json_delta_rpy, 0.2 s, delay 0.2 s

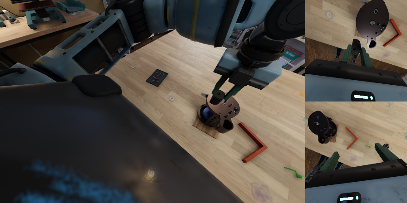R 525 -296 308, 31 21 -93, 57 -82 0, 110. L 477 28 244, 0 -1 -100, 15 -99 1, 28. Base. Head 43 56. Camera 179 49 499, 40 38 -83, 69 -73 0

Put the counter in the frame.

{"left": {"grip": 0.01}, "base": {"forward": 0.0, "left": -25.3, "turn_left": -0.1}}
